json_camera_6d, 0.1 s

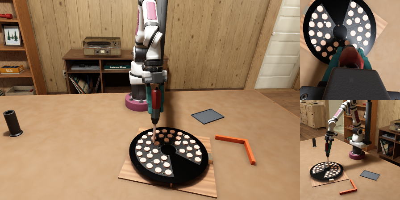R 21 34 682, 4 98 20, -95 10 -28, 32. Camera 520, 4 -89 -46
{"arm": {"position": [0.021, 0.034, 0.682], "rotation": [0.297, 0.178, -0.938, -0.954, 0.102, -0.283], "gripper": 0.032}}

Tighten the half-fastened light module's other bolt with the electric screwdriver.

{"arm": {"position": [0.020, 0.039, 0.687], "rotation": [0.301, 0.195, -0.934, -0.953, 0.096, -0.287], "gripper": 0.020}}
